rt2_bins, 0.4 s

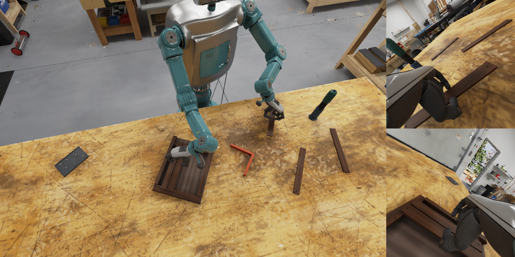R 525 -486 73, 4 -25 -97, -74 -66 14, 21, tips 16 22 106, 17 72 108, 7 44 74. L 568 110 31, 10 -12 -99, -77 -63 0, 14, tips 18 -27 107, 17 -66 108, 7 -45 63. Base. Camera 894 -604 961, -47 27 -84, 54 84 -3

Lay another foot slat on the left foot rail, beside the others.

0 128 128 128 128 128 128 200 128 128 128 128 128 128 128 128 128 122 144 138 124 123 53 255 128 128 128 128 128 128 128 128 128 128 128 128
